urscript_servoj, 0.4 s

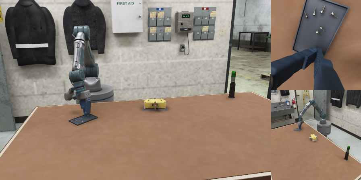R joints -23 32 105 21 35 -156, 542 275 16, 7 25 -97, -28 -93 -26, 0. Torso joints 17. Base. Camera 1638 1038 550, -89 -35 -28, -36 93 -2
servoj([-0.4090, 0.5652, 1.8259, 0.3582, 0.6058, -2.7243])
rq_move(255)
set_torso([0.017])
set_base([0.000, 0.000, 0.0000])

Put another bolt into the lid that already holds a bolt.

servoj([-0.4105, 0.5649, 1.8246, 0.3565, 0.6079, -2.7219])
rq_move(241)
set_base([0.000, 0.000, -0.0001])
